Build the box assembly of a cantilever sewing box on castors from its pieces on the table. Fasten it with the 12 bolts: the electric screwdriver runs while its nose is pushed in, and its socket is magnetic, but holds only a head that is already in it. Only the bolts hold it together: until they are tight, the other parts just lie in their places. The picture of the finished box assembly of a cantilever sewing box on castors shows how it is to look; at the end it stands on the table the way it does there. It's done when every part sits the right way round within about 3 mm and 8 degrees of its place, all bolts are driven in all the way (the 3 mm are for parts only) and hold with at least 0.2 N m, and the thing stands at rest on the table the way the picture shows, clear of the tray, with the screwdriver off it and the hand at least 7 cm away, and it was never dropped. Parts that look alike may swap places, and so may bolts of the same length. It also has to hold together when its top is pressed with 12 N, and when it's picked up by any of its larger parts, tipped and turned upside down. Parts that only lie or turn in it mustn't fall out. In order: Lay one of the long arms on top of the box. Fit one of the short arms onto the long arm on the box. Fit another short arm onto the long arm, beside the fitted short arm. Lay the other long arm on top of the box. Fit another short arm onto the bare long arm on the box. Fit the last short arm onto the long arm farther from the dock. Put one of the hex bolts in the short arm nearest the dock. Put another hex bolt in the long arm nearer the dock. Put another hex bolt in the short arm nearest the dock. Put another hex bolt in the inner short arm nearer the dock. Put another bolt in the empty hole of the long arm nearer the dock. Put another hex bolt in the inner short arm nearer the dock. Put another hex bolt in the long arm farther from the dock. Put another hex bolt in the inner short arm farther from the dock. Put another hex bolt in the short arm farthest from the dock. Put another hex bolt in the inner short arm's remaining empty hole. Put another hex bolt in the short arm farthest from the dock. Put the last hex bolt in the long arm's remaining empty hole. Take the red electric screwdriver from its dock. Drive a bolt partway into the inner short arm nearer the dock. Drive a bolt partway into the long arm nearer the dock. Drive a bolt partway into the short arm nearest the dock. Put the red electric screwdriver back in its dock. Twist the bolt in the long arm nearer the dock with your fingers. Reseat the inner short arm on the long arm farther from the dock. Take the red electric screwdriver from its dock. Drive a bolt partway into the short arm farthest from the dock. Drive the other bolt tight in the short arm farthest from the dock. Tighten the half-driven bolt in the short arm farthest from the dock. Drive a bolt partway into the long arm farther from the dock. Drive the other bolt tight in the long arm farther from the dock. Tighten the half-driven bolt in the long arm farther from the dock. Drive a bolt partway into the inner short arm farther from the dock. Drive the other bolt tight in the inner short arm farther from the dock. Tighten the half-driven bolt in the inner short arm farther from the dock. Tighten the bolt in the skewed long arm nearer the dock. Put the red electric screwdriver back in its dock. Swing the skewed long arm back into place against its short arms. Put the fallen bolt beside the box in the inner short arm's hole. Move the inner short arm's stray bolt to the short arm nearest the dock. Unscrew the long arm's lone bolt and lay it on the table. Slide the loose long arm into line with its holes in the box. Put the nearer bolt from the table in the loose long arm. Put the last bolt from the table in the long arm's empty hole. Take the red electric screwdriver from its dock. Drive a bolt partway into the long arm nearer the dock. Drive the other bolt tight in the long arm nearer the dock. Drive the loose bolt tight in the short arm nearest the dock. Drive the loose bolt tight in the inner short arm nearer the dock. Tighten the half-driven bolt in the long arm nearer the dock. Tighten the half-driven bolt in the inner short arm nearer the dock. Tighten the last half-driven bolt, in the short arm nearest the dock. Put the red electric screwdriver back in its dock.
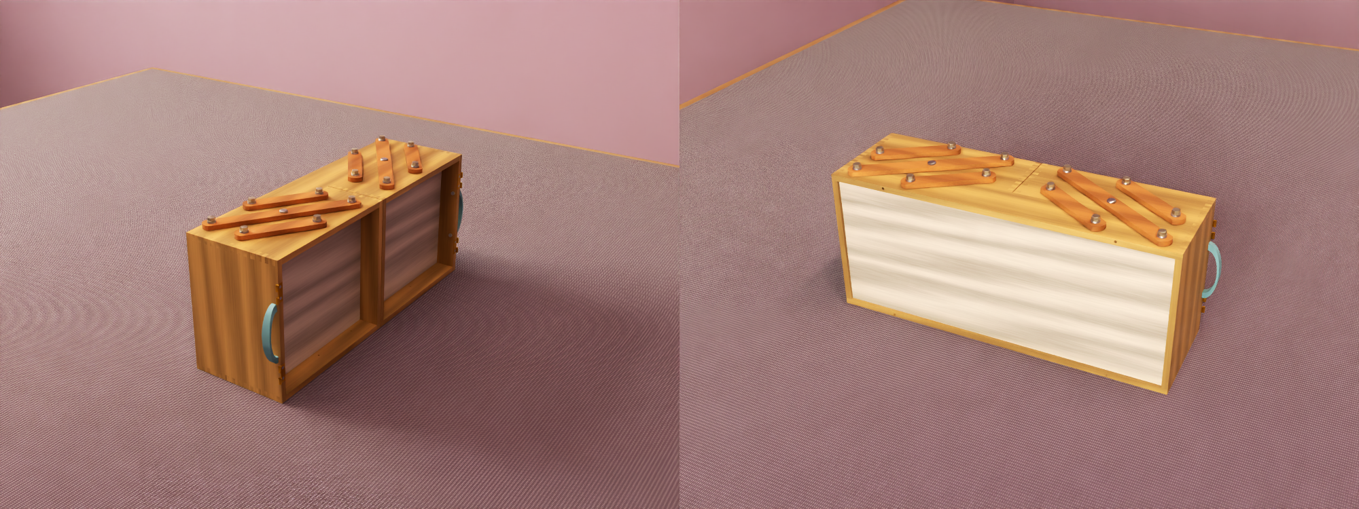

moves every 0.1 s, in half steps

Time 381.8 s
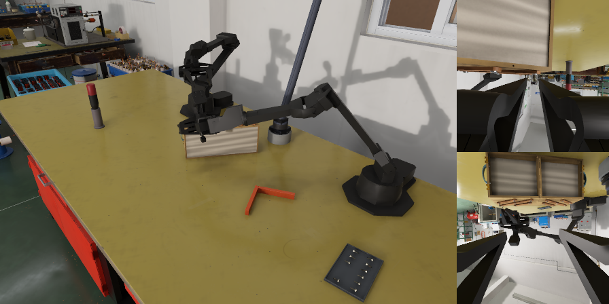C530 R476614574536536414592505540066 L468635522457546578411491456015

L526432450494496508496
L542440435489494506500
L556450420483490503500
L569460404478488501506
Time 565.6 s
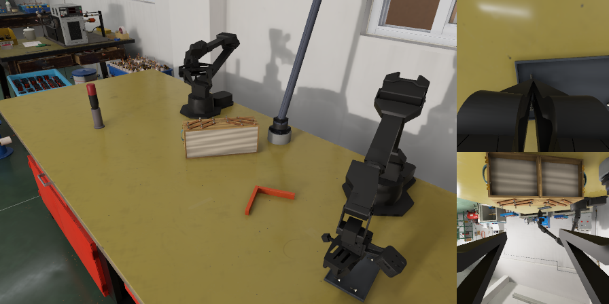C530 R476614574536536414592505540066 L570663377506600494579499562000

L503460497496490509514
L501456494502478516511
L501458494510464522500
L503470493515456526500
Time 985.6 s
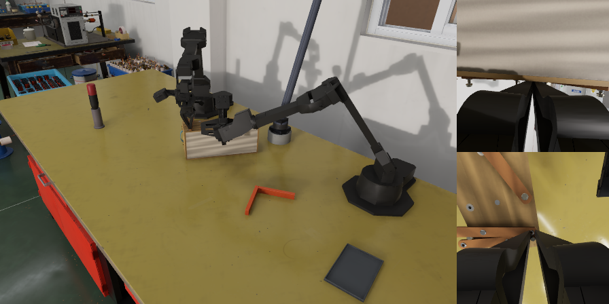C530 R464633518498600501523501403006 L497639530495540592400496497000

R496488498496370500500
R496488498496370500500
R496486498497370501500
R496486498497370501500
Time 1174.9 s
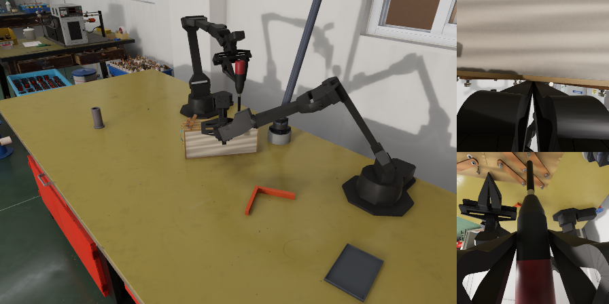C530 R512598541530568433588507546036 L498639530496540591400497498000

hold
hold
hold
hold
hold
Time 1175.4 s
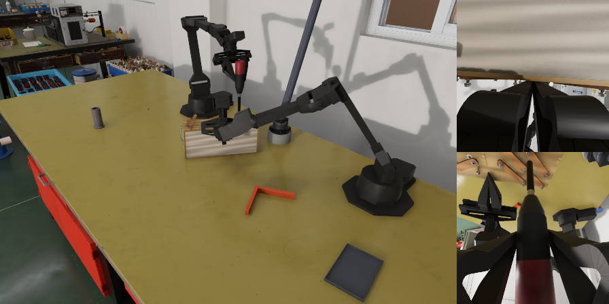C530 R512598541530568433588507546036 L498639530496540591400497498000

hold
hold
hold
hold
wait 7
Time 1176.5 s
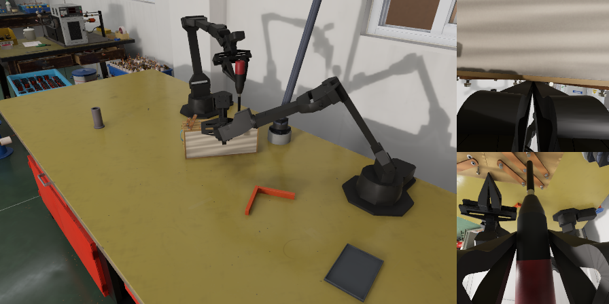C530 R512598541530568433588507546036 L498639530496540591400497498000

hold
hold
hold
hold
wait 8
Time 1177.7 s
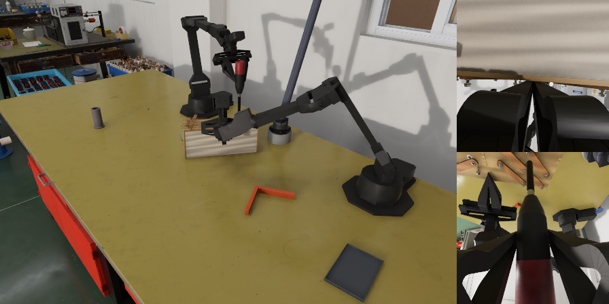C530 R512598541530568433588507546036 L498639530496540591400497498000

hold
hold
hold
hold
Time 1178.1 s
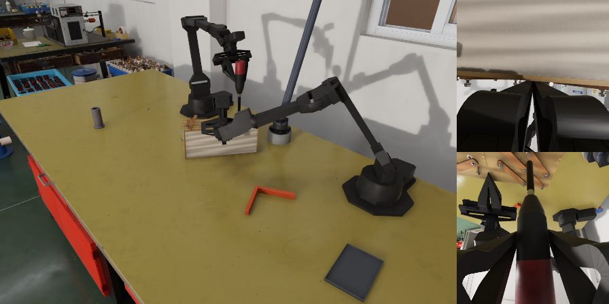C530 R512598541530568433588507546036 L498639530496540591400497498000

R505480498
R503478499
R497474501493500497500
R493472501491500496500
R490472502
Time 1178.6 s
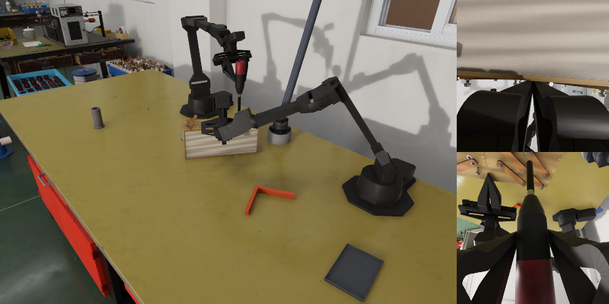C530 R512598541530568433588506547036 L498639530496540591400497498000

R491474500
R491474500
R494476499
R496476500
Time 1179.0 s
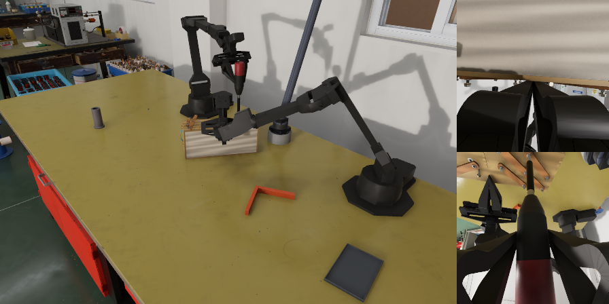C530 R512599542530568433588506547036 L498639530496540591400497498000

R496476500
R496476500
R494476499
R495476498
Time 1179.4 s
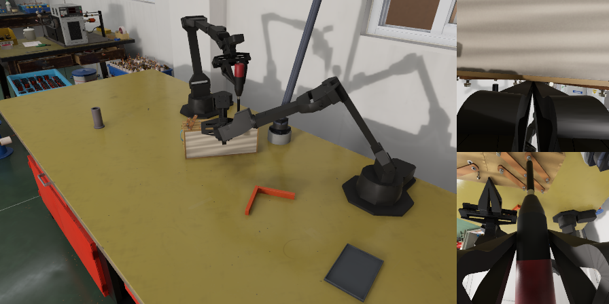C530 R511601542530568433588506547036 L498639530496540591400497498000

R495476498
R495476498
hold
R496474498
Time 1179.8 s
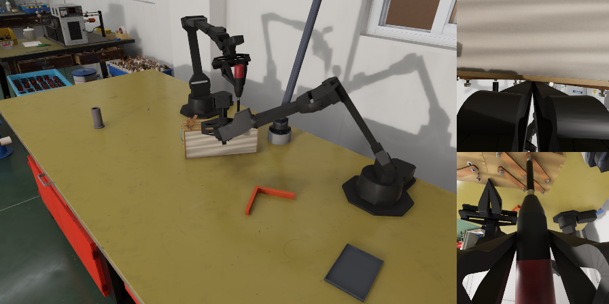C530 R511602542530568433588506547036 L498639530496540591400497498000

hold
hold
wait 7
R495476496493502497500
R496484494495502498500
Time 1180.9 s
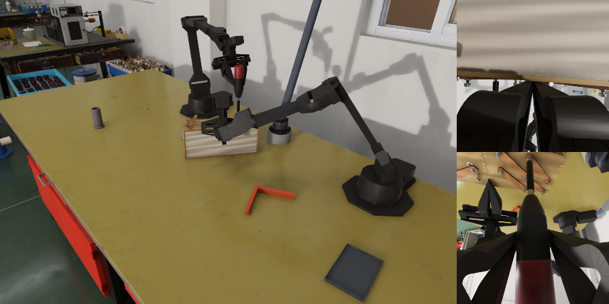C530 R511602542530568433588507547036 L498639530496540591400497498000

R494482495
R491478496
hold
R490476498493502497500
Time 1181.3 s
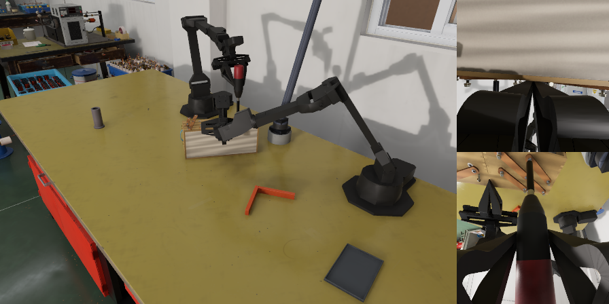C530 R511602542530568433588506546036 L498639530496540591400497498000

hold
hold
R495480498
R499482497495500498500
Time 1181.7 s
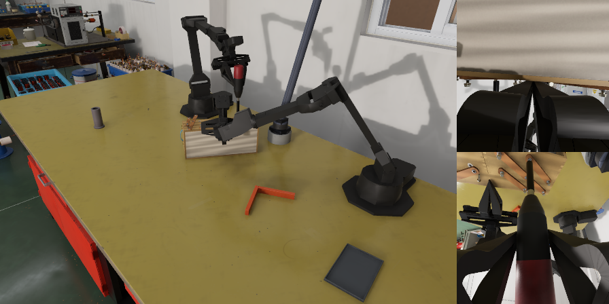C530 R511602542530568433588506546036 L498639530496540591400497498000

R498482495
R494482493496502498500
hold
hold
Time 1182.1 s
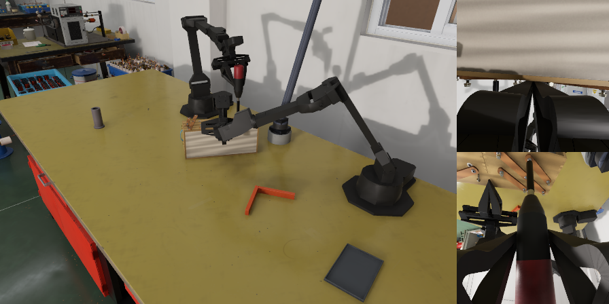C530 R511602542531568433588506547036 L498639530496540591400497498000

R496482494
R500482496496500500500
R501482498
hold
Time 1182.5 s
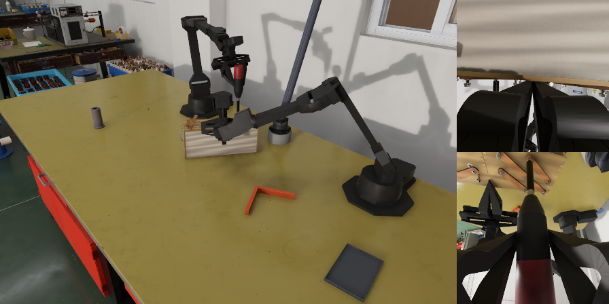C530 R511602542530568433588506546036 L498639530496540591400497498000

hold
hold
R498482495
R494482493495502498500
R492482492
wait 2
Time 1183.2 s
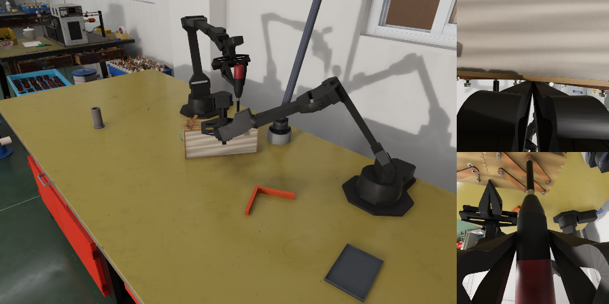C530 R511602542530568433588506546036 L498639531496540591400497498000

R494482493
hold
hold
hold
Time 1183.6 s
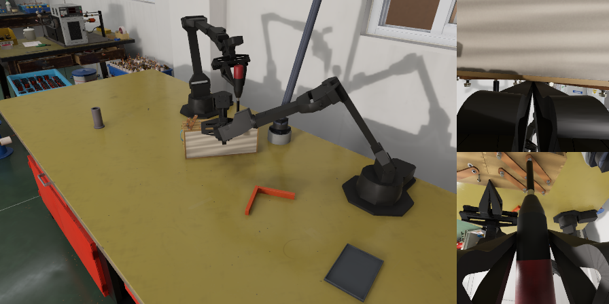C530 R511602542530568433588506546036 L498639531496540591400497498000

hold
hold
hold
hold
hold
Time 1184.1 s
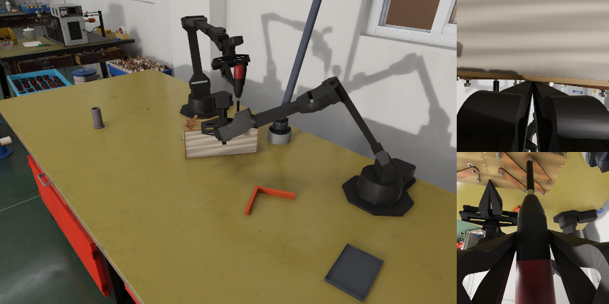C530 R511602542530568433588506546036 L498639531496540591400497498000

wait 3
R494480495495502498500
R490478498
R488476497
R488478497
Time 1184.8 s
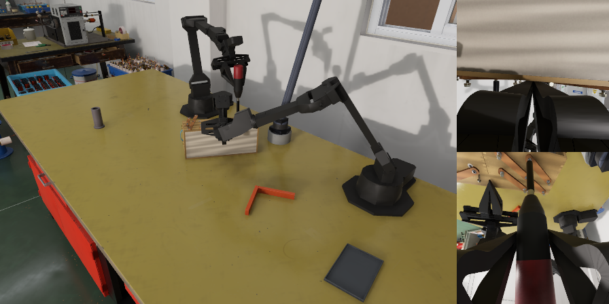C530 R511602542530568433589505546036 L498639531496540591400497498000

R491482496
R492486494496502500500
R492484492
R492482492494502499500
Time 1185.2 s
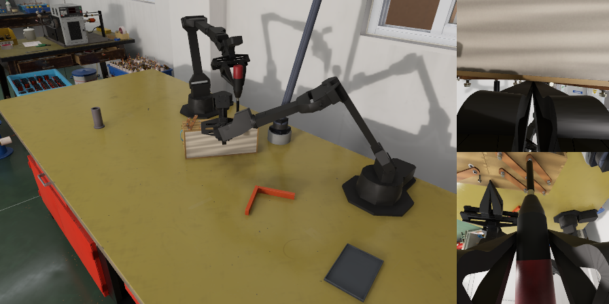C530 R510602542530568433589506546036 L498639531496540591400497498000

R495480498
R497478503493500497500
R499478506
R502478505
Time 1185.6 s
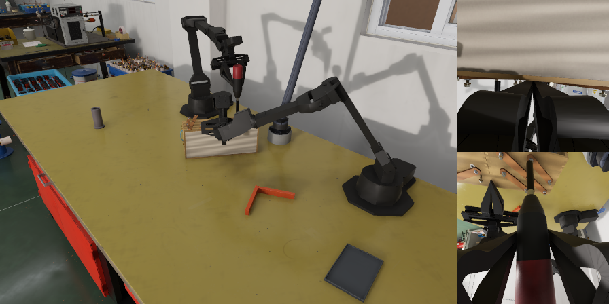C530 R510602542530568433589506546036 L498639531496540591400497498000

R504476500
R507476494
hold
hold
R504474491
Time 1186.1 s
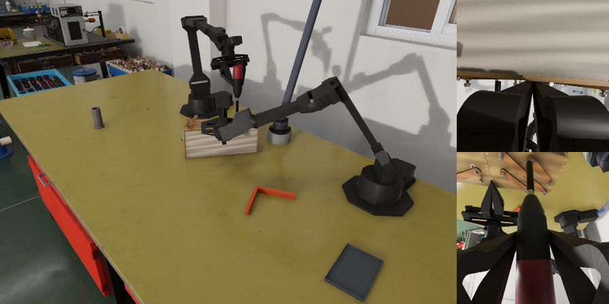C530 R510602542530568433589506546036 L498639531496540591400497498000

R500474489495502498500
R499474488
hold
R495476496
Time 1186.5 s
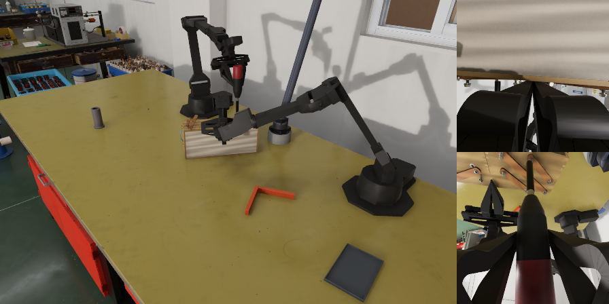C530 R510602542530568433589506546036 L498639531497540591400497498000

R494478499
R497478501493500497500
R501478503
R502480501495500498500
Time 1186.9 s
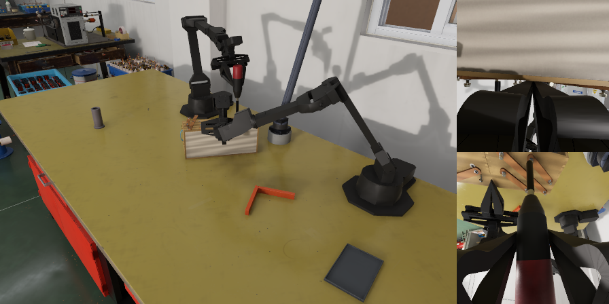C530 R510602542530568433589506545036 L498639531497540591400497498000

R503482497
hold
hold
hold
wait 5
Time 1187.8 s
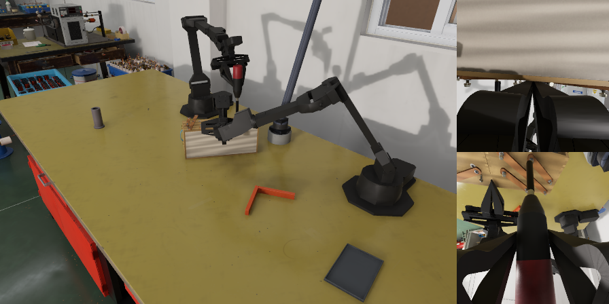C530 R510602542530568433589506545036 L498639531497540591400497498000

R505482498
R504484500
R506484501495498498500
R508482501
R509480500
hold
R507482499
R503482497
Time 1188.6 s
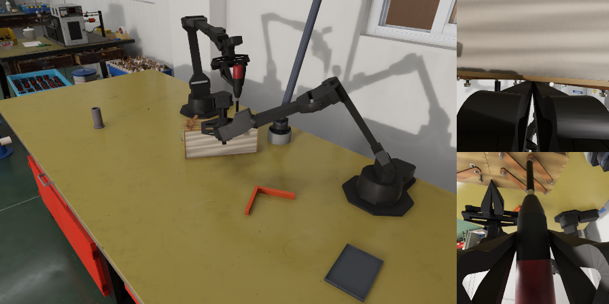C530 R510602542530568433589506545036 L498639531497540591400497498000

R503484497
R505484498
R507484499
hold
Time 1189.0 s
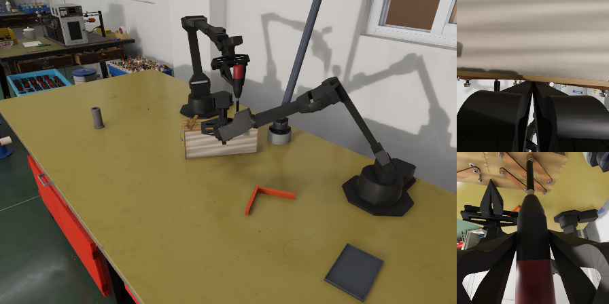C530 R510602542530568433589506546036 L498639531497540591400497498000

R504484500
R501484498
R498482495495502498500
hold
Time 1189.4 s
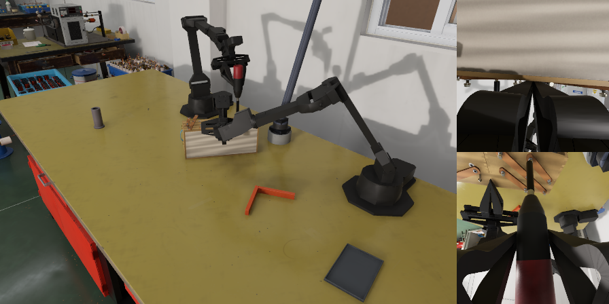C530 R511602542530568433589506546036 L498639531497540591400497498000

R496482494
hold
R500482496
R504484500496498498500
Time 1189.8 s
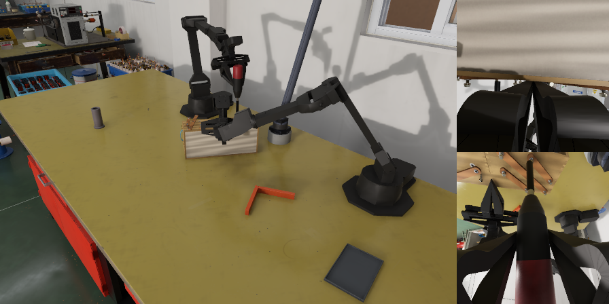C530 R510602542530568432589506545036 L498639531497540591400497498000

R506484501
R508482501
hold
R507484499
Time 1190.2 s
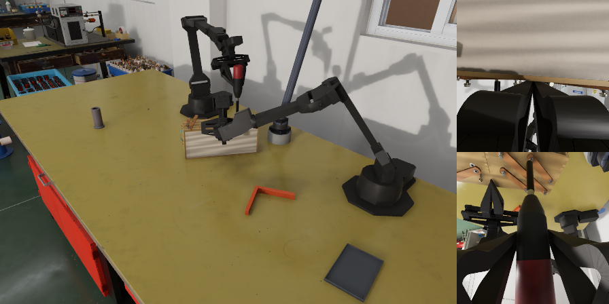C530 R510602542530568433589507546036 L498639531497540591400497498000

hold
hold
hold
hold
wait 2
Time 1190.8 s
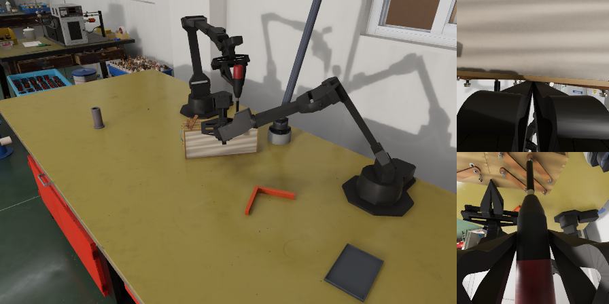C530 R510602542530568433589507546036 L498639531497540591400497498000

hold
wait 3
R504482500
R505480502495498498500
R506476505
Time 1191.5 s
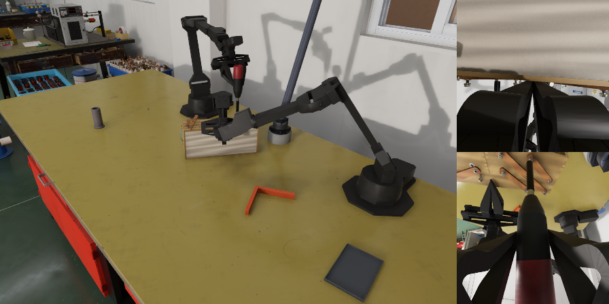C530 R510602542530568433589506546036 L498639531497540591400497498000

R506476507
R506478505
R507480503
R509482500
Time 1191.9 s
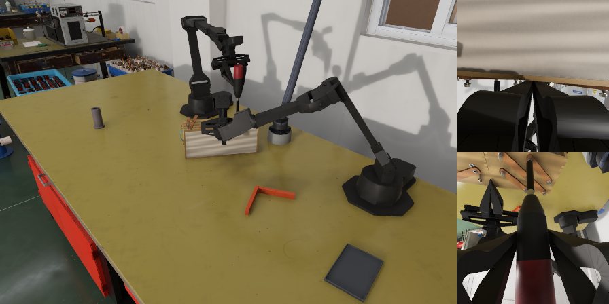C530 R511602542530568433588507546036 L498639531497540591400497498000

hold
R506482501
R499480502
R495480502
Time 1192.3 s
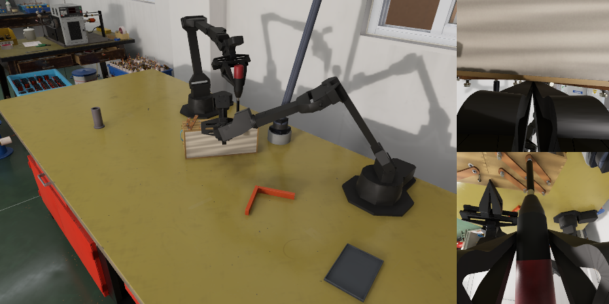C530 R511602542530568433588507546036 L498639531497540591400497498000

R493480501493502497500
hold
R494478495
R495478491
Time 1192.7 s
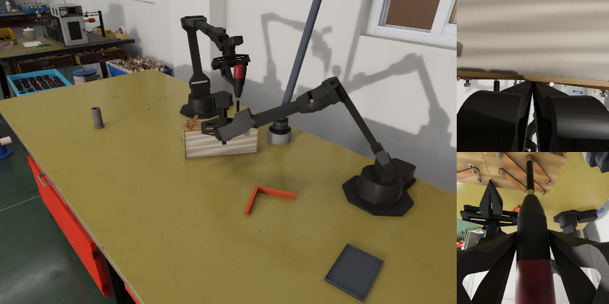C530 R511602542530567432589506546036 L498639531497540591400497498000

R496478489
R498476490
R501476492495500498500
R506476492495498498500
R507476494
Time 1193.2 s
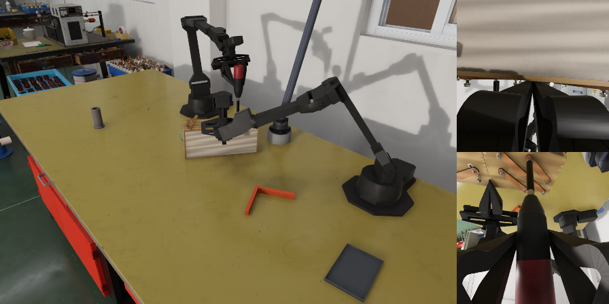C530 R511602542530567433588506546036 L498639531497540591400497498000

hold
R502478501
R500478504
R497478503
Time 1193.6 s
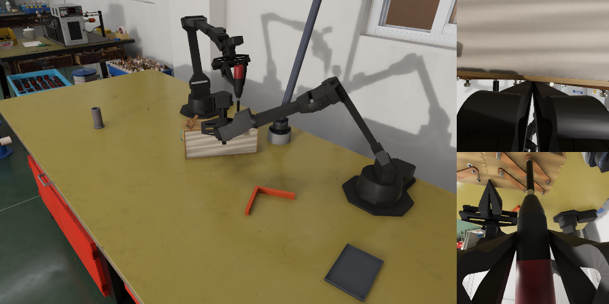C530 R511602542530568433588506546036 L498639531497540591400497498000

R493478501495502498500
R495480498
R494482495
hold
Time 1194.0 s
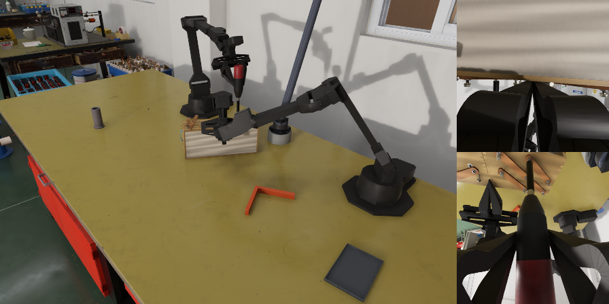C530 R511602542530567433588506546036 L498639531497540591400497498000

hold
hold
hold
hold
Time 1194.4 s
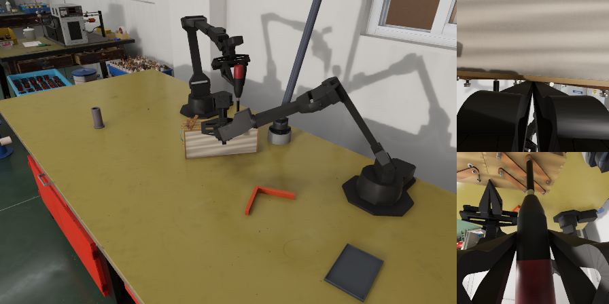C530 R511602542530567433588506546036 L498639531497540591400497498000

hold
hold
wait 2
R492480499
R493480497
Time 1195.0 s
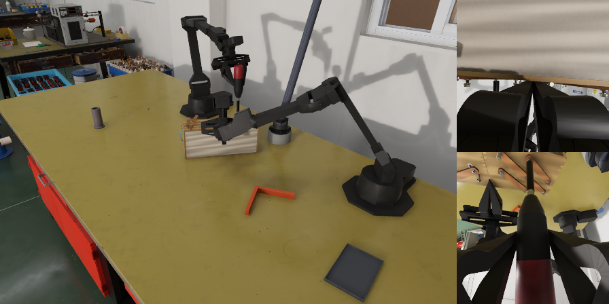C530 R511602542530567433589506546036 L498639531497540591400497498000

R494480493
R495480491
R493480490
R497480492
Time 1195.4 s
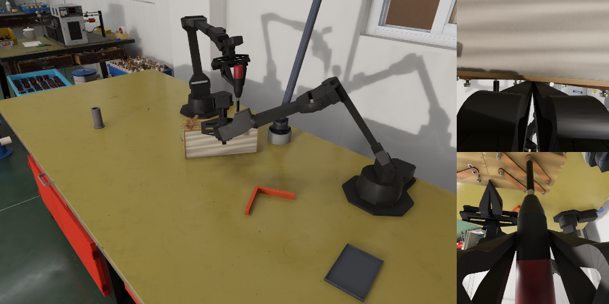C530 R511602542530567433589506546036 L498639531497540591400497498000

R500482496
R500484496
R496484494
R496484494
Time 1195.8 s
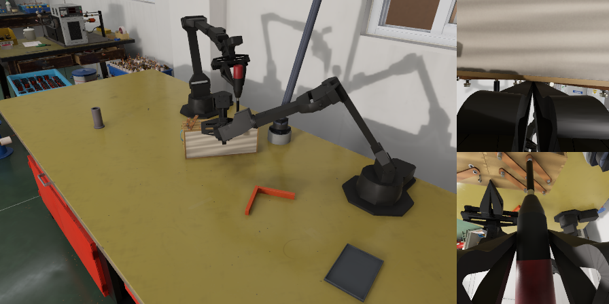C530 R511602542530567432589506545036 L498639531497540591400497498000

hold
R498484495
R502484496
R503482497
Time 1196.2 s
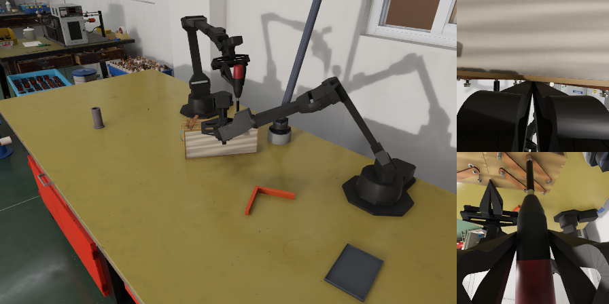C530 R511602542530567433589506546036 L498639531497540591400497498000

R505482498495498498500
R506482501
hold
R502482496495500498500
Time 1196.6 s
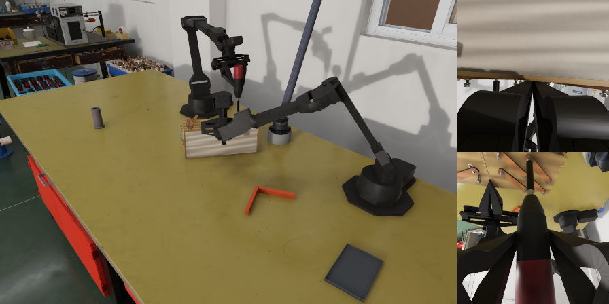C530 R511602542530567433589506546036 L498639531497540591400497498000

R498480495
R494480493495502498500
hold
R494482493
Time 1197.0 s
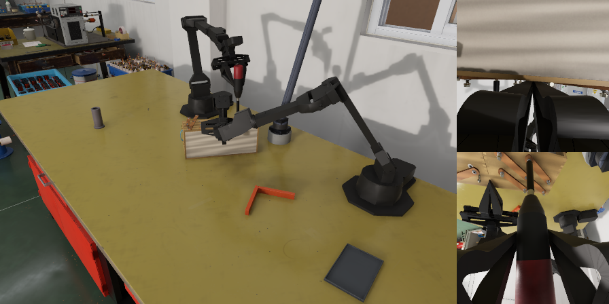C530 R511602542530567433589506546036 L498639531497540591400497498000

R496482494
hold
R498482495
hold
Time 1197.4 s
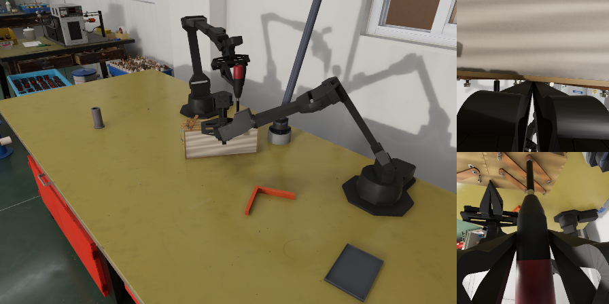C530 R511602542530568433589506546036 L498639531497540591400497498000

hold
hold
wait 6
R498482495
hold
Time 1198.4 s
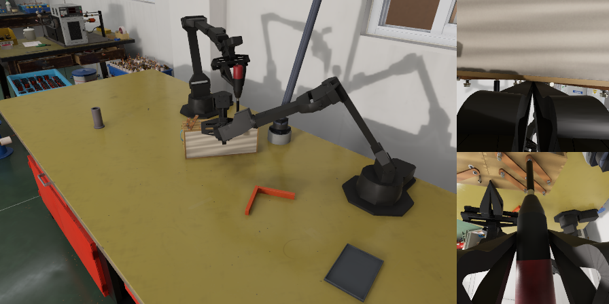C530 R511602542530568433589506545036 L498639531497540591400497498000

hold
hold
hold
hold
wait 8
